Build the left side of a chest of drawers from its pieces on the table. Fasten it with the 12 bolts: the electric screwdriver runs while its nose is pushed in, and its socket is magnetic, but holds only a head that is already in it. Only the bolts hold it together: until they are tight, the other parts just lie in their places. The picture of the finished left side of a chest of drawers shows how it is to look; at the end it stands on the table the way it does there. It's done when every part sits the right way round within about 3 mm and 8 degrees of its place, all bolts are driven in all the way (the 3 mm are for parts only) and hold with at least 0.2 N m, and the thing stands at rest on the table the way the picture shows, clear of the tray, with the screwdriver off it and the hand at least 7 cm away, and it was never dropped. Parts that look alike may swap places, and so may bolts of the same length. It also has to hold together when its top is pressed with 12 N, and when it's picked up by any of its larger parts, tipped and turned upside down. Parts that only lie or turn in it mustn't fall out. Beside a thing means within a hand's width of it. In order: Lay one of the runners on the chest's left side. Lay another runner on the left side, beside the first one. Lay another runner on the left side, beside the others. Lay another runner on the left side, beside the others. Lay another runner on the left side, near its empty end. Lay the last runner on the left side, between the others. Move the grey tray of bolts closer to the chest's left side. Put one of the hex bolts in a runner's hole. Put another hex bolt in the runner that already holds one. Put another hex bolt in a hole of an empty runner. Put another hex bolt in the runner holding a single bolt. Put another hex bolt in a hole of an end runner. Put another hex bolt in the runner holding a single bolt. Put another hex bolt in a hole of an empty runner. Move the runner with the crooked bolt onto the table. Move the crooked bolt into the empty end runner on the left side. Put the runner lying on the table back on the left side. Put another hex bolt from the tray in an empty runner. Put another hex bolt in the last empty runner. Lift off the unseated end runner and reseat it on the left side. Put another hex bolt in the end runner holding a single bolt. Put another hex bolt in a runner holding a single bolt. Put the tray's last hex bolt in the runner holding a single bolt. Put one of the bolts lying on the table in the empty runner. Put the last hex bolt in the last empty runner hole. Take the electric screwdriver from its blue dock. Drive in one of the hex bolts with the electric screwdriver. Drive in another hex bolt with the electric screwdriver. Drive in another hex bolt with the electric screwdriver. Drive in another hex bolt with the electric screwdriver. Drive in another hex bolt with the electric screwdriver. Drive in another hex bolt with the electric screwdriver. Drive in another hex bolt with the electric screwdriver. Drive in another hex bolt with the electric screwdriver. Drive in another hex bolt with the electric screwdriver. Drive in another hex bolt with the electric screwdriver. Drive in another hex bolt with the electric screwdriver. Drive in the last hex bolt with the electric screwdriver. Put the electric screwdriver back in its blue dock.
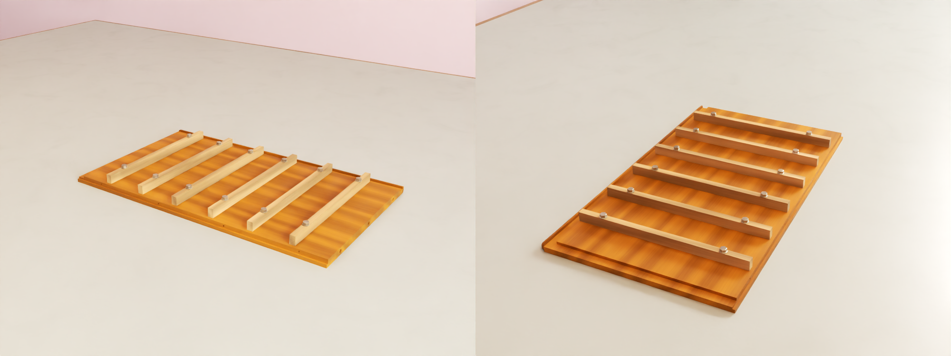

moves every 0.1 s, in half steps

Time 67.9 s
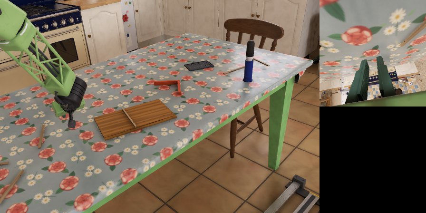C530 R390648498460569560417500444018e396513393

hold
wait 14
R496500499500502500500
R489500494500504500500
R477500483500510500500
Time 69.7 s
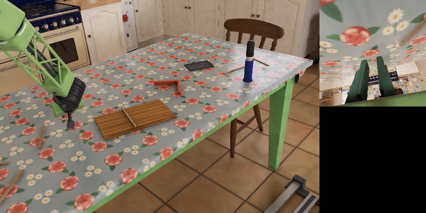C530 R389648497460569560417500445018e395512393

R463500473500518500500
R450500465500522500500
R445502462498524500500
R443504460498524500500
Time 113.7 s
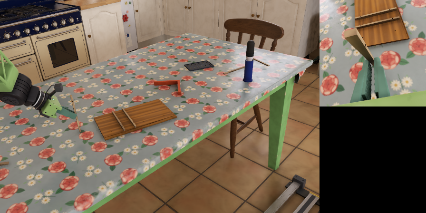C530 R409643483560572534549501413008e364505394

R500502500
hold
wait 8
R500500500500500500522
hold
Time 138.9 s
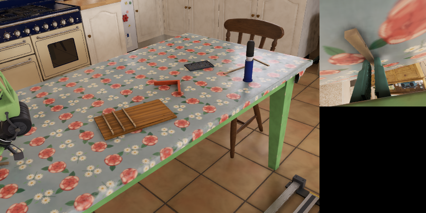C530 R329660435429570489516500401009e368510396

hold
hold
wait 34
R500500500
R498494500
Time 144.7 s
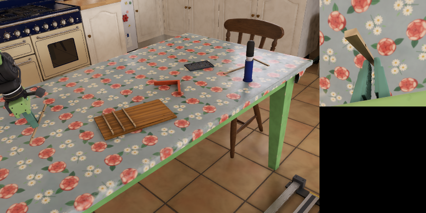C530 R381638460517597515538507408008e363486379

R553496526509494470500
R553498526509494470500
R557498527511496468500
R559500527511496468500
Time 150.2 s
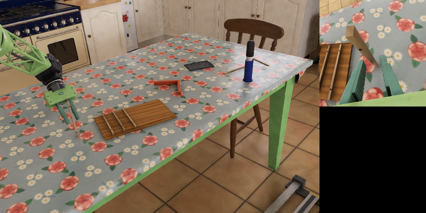C530 R407644473542572444419501441030e370539411

R500500498500522500500
R500498500500514500500
R498500500500508500500
R500502500
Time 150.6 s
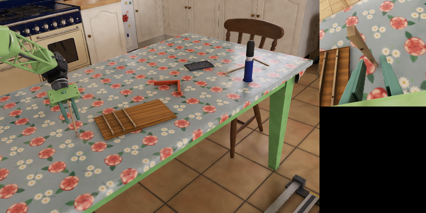C530 R407644473534572440413501451030e373542412

hold
hold
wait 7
R500500500500500500470
hold
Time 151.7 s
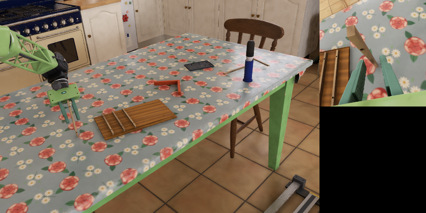C530 R407644473534572440413501451029e373542412

hold
hold
hold
hold
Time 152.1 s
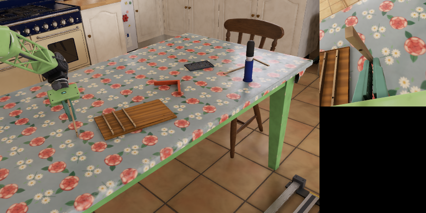C530 R407644473534572440413501452005e373542412

hold
hold
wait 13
R500494500
R502484498
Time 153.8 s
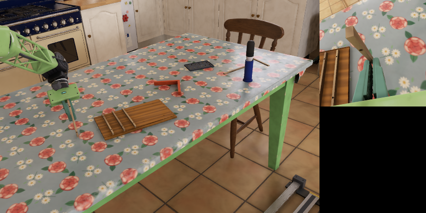C530 R407644473534572440413501452004e373542412

R502472500
R505466503502500502500
R511468508509500503500
R520474513515500508500
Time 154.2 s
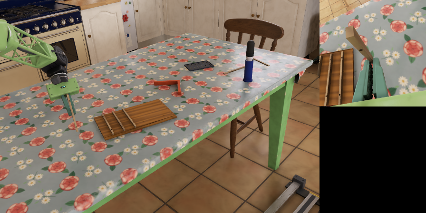C530 R408637473534574442413502451004e374537410

R532490523522502513500
R541504530529502516500
R544510534533502517500
R543512532537502516500
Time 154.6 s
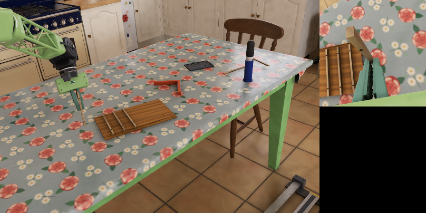C530 R415637478526585454412501453004e381531406

R548514533537500518500
R550512533537500518500
R548510533537502518500
R545514531537502518500
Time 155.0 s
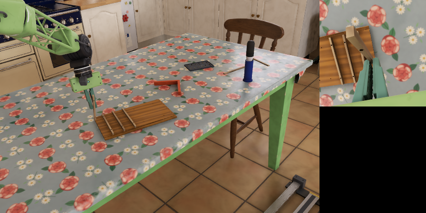C530 R426640486513597481411502454004e392524400

R547514531537502518500
R551516530537502518500
R552518532535502519500
R549516531535500519500
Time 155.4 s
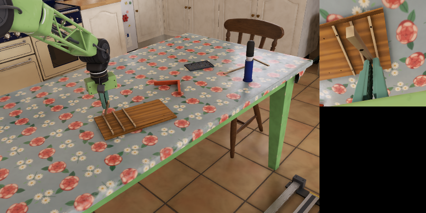C530 R436643493499600506410502456004e404522396

R547516531537500518500
R545514531537502518500
R548514533537502518500
R550512533537502518500
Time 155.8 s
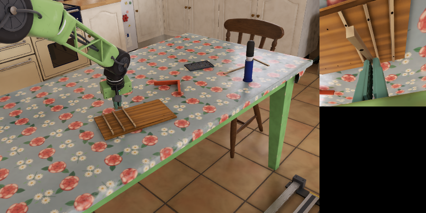C530 R446646499486594531410502457004e415523392

R551508530537502518500
R549510531535502519500
R549514529535502517500
R545518527533500515500
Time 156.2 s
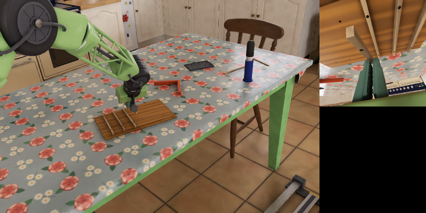C530 R456648506476581554409501458004e427530389

R536520523527500514500
R525526516520502511500
R513530508
R504528501504500501500
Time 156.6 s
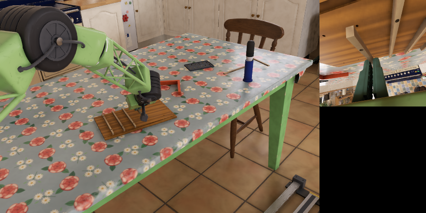C530 R462653509471570565409500459004e434538390

R498524500
R498516498
R498510498
R500508500
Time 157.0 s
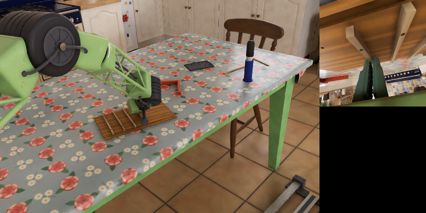C530 R462657509470570565409500459004e435541390

hold
hold
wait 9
R500500498
R500502498
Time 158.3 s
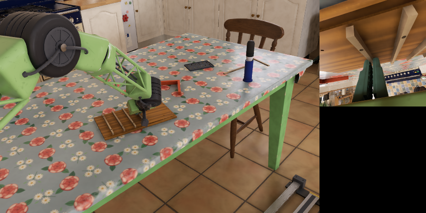C530 R462657509470570565409500459004e435541390

R502504498
hold
hold
R500502500500500500500
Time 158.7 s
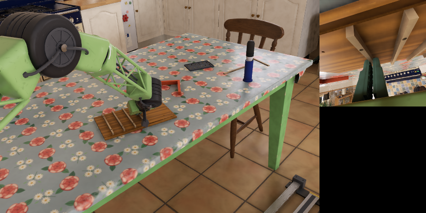C530 R462658509470569565409500459004e435541390

R500504500
hold
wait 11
R500504500500500500514
R500504500500500500512
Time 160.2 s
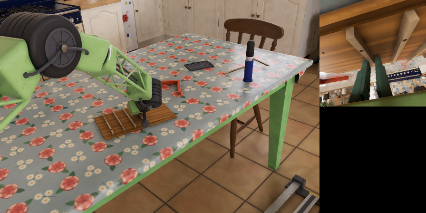C530 R462658509470569566409500459017e435541390

hold
R500502500
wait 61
R500496500
R500490500
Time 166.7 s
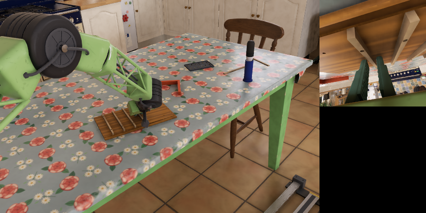C530 R462658508470569566409500459018e435541390

R500476500
R500464500
R500444500
R500430500
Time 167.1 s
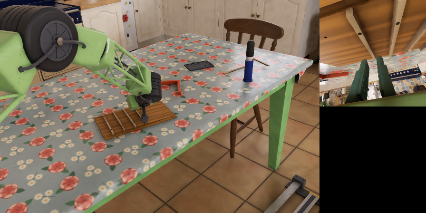C530 R462650508470569566409500459018e434536389

R500426498
R500432498
R498446498
R498464500
